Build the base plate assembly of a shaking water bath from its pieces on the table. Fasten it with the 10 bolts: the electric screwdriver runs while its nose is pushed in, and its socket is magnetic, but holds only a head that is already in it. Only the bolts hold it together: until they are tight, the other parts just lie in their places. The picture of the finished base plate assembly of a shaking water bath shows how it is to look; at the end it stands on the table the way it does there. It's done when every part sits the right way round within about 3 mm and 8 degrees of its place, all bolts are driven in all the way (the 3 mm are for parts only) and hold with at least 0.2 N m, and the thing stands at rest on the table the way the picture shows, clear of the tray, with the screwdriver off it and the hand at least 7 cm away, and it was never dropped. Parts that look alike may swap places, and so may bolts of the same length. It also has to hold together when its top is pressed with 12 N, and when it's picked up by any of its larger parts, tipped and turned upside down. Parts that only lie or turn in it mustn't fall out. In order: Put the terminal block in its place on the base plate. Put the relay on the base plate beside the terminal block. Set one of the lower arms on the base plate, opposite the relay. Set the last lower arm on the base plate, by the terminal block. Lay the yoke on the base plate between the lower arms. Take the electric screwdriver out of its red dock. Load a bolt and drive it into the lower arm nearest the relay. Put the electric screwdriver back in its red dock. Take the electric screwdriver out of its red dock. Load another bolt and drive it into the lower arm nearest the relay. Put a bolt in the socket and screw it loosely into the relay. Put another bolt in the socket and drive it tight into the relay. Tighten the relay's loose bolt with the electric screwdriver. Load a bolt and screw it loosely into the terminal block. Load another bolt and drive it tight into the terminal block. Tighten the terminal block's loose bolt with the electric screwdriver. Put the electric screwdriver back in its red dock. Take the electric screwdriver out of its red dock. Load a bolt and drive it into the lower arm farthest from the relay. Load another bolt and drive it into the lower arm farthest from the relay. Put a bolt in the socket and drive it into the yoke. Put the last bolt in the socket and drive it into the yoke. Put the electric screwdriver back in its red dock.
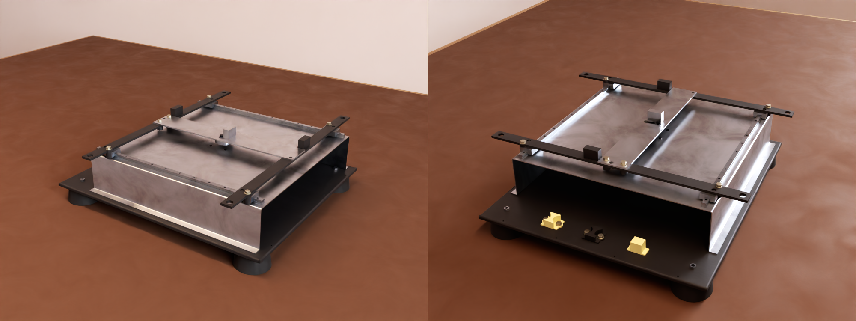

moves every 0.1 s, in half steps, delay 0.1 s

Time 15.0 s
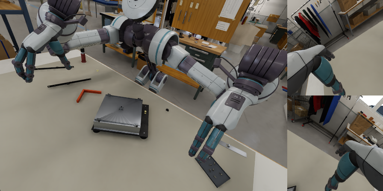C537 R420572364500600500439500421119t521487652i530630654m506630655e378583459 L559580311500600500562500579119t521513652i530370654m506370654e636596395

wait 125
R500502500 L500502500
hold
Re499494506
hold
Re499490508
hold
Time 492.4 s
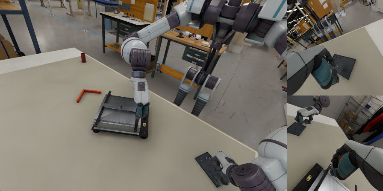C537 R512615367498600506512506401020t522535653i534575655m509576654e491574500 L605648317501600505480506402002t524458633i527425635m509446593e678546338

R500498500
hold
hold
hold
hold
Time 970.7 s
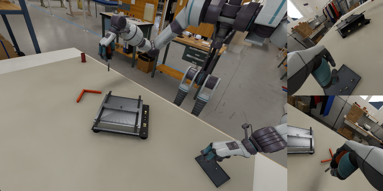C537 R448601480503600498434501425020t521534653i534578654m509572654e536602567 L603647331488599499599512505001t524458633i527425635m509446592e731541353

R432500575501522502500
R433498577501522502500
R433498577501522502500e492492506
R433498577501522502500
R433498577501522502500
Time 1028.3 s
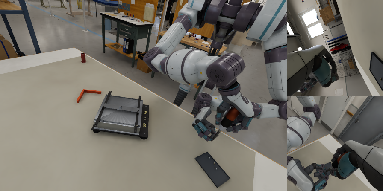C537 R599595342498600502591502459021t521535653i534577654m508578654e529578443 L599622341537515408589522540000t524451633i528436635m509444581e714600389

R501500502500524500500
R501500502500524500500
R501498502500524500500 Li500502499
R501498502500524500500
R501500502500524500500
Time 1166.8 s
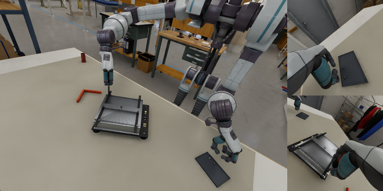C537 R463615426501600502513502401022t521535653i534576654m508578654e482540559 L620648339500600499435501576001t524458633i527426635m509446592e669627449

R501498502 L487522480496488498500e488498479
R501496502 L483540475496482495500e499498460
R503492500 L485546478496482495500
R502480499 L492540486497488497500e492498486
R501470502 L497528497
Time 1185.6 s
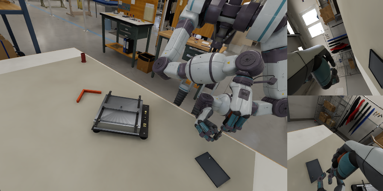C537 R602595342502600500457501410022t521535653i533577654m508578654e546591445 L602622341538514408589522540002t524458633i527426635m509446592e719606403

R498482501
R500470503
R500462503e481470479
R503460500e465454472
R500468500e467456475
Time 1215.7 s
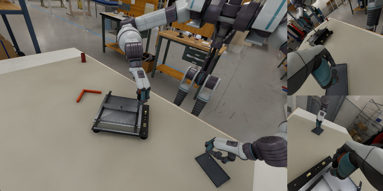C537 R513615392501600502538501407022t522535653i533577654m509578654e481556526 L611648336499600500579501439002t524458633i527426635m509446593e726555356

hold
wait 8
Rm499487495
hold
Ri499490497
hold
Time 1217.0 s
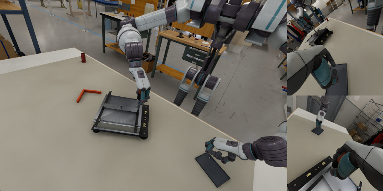C537 R513615392502600502538501407022t521535653i533577654m508578654e481556526 L611648336499600500579501439002t524458633i527426635m509446593e726555356

hold
R500508500
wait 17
R500506500 L497494497498494501500
R500502500 L499488496498486501500
R501498502 L502490499500478500500
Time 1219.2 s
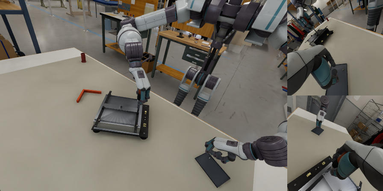C537 R513615392502600502538501407022t521535653i534576654m508578654e481556526 L610648336499600500580501440002t524458633i527426635m509446593e726555357

R501496502 L504496502501470502500
R500490500 L508500501500464503500
R500480500 L508500501498462501500
R502470499 L507498502498464501500
R501470502 L507498502498464501500
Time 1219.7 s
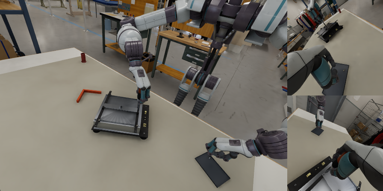C537 R513612392502600502538501407022t521535653i534576654m508579654e481555526 L612646336499600499594501466002t524458633i527426635m509446593e734551359

R501480502 L509502505501464502500
L509502505501464502500
L508500504498464501500
L507500502498464501500
L507500502500464503500
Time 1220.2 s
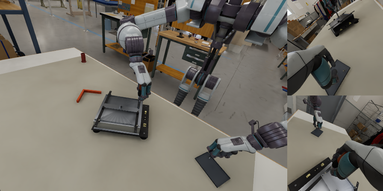C537 R513608392502600502538501407022t521535653i534576654m508579654e480554526 L614646336499600499600501500002t524458633i527426635m509446593e740547362

L507500502498464501500
L507500502500462500500
L508502504500462500500e514510517
L508502504498464501500
L507500502498464501500
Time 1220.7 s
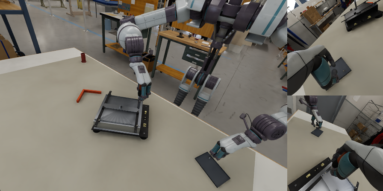C537 R513608392502600502538501407022t521535653i534576654m508579654e480554526 L615646337498600498594502534002t524458633i527426635m509446593e745548366

L508502504500464500500
L507502502500464500500
L504502502498462501500
L506502501497462500500
Rt501525492 L507500502499466498500
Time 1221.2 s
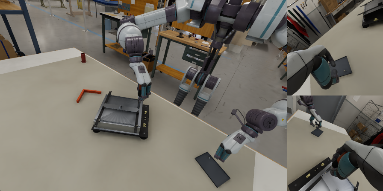C537 R513608392502600502538501407022t521535653i534576654m508579654e480553526 L617646337498600498577503564002t524458633i527426635m509446593e747555371

L507500502500472500500
L505502503500482500500
hold
hold
L500500500
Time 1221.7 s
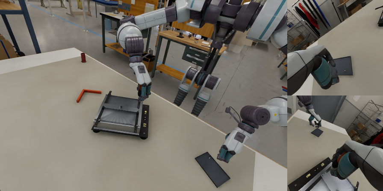C537 R513608392502600502538501407022t521535653i534576654m508579654e480554526 L618646337498600497561504579002t524458633i527426635m509446593e747560374

hold
hold
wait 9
L497510503500492500500
L489520506500484500500
L482530509502476499500
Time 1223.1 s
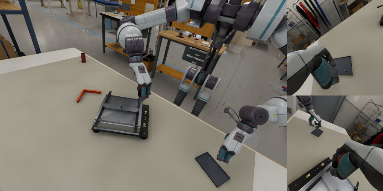C537 R513608392502600502538501407022t521535653i534576654m508579654e480553526 L618647338498600497558504581002t524458633i527426635m509446593e746561375

L478538510502470499500
L479544509500472500500e461562519
L485544507499480498500
L493532503499490498500
L498520501
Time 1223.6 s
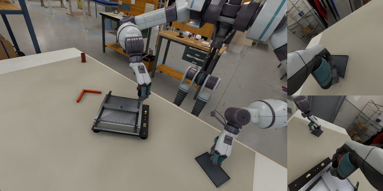C537 R513608392502600502538501407022t521535653i534576654m508579654e480554526 L613658340499600498539502592002t524458633i527426635m509446593e737576379

L499508496
L498504491
L496502488
Ri497490496 L494500487
L496498485
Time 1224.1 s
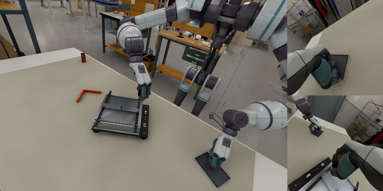C537 R513608392502600502538501407022t521535653i534576654m508579654e480554526 L612660338500600497539502592002t524458633i527426635m509446593e735579380

L494498487
L494500487
L494498487
L498486491
L502472496
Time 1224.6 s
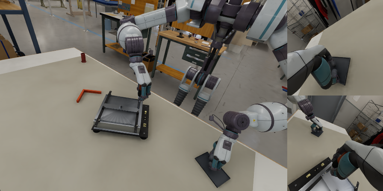C537 R513608392502600502538501407022t521535653i533577654m508579654e480554526 L611659334500600498539502592002t524458633i527426635m509446593e734579379

L514458499
L527450501
L528456503
L522470502e521468491
L510484500
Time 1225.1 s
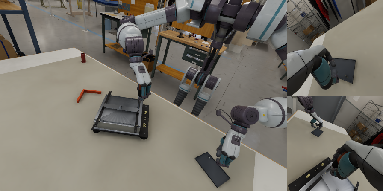C537 R513608393502600502538501407022t521535653i533577654m508579654e480553526 L616648334499600497539503592002t524458633i527426635m509446593e739572377

hold
hold
hold
L501498502
hold
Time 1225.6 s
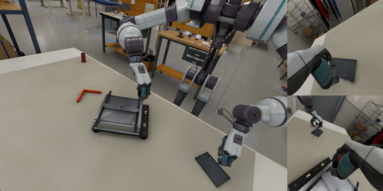C537 R513608392502600502538501407022t521535653i533577654m508579654e480554526 L617647334500600497539503592002t524458633i527426635m509446593e740570376

hold
hold
Rt500525492
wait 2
Rt501525492
hold
L500502500
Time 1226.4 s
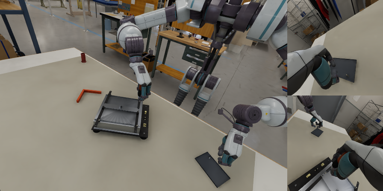C537 R513608392502600502538501407022t521535653i533577654m508579654e480554526 L617647334500600497539503592002t524458633i527426635m509446593e741570376

L497510505
L493520513
L488532523
L484542528
L489542522
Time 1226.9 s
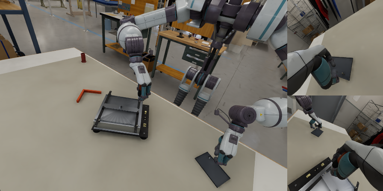C537 R513608392502600502538501407022t521535653i533577654m508579654e480554526 L615652338500600498539502592002t524458633i527426635m509446593e739573377

L494538512
L498528504
L498516501
L498504494
L495502491
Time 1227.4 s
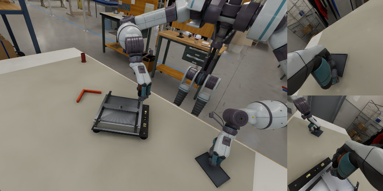C537 R513608392502600502538501407022t521535653i533577654m508579654e480554526 L613660340500600497539502592002t524458633i527426635m509446593e736579381

L496500488e494498492
L494500487
L494500487
L494498487
L494498487
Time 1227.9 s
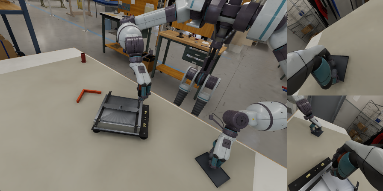C537 R513608392502600502538501407022t521535653i533577654m508579654e480554526 L612660336500600497539502592002t524458633i527426635m509446593e735579379

L494498487
L498486491
L503468497
L516454500
L527450501
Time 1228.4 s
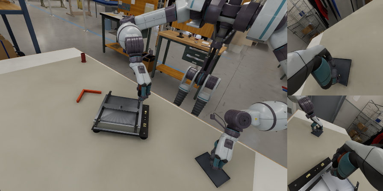C537 R513608392502600502538501407022t521535653i533577654m508579654e480554526 L611656334500600497539503592002t524458633i527426635m509446593e734578378

Rm500486494 L527460501e528460490
L520472502
L510484502
hold
hold
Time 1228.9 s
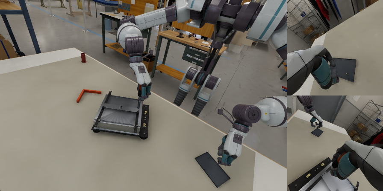C537 R513608392502600502538501407022t521535653i533577654m508579654e480554526 L617647335500600497539503592002t524458633i527426635m509446593e741570376

Ri499490497 L499498498
hold
hold
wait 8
Rt502525492
hold
